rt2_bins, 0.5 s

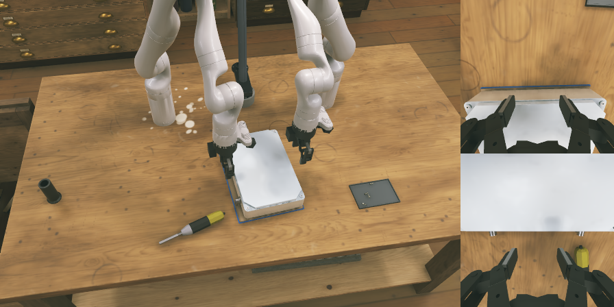R 413 -126 110, 1 0 -100, 99 10 1, 65. L 391 129 115, 1 1 -100, 100 8 2, 72. Camera 1148 -214 1131, -61 8 -79, 14 99 0

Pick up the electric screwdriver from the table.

0 180 93 127 75 117 150 99 144 160 129 128 128 67 232
